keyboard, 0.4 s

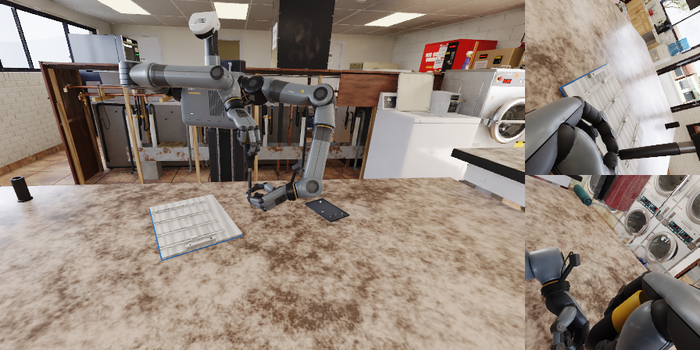R -38 232 780, 4 100 -2, 52 -3 -85, 27, tips 17 27 123, 26 70 125, 6 70 124, -14 42 56. L -39 386 779, -83 0 56, 50 -46 73, 0, tips 17 -39 107, 24 -50 109, 6 -44 70, -13 -41 62. Base. Camera 1245, 1 38 92, 100 -2 0

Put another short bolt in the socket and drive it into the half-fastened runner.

R> r10 s3 x15 L> index 0 1 0
